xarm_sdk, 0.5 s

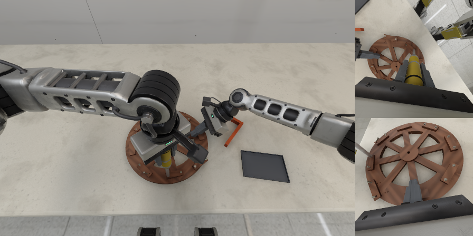R 433 -65 26, -15 66 -73, 97 23 1, 0. L 276 31 173, 1 0 -100, -60 80 0, 30. Base. Head 0 53. Camera 112 0 548, 60 0 -80, 0 -100 0
right.set_servo_cartesian([432.9, -64.7, 26.4, 179.2, -42.9, 103.9])
right.set_gripper_position(0)
left.set_servo_cartesian([276.5, 31.1, 173.3, -179.8, 0.3, -143.1])
left.set_gripper_position(231)
base.move(0.0, 0.0, 0.0)
head.move(0.1, 53.0)

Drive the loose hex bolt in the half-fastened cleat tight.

right.set_servo_cartesian([430.0, -65.5, 15.5, 180.2, -42.1, 103.3])
left.set_servo_cartesian([277.0, 31.7, 165.3, -180.0, 0.0, -143.1])
left.set_gripper_position(154)
base.move(-0.1, 0.0, 0.0)
head.move(0.0, 53.0)
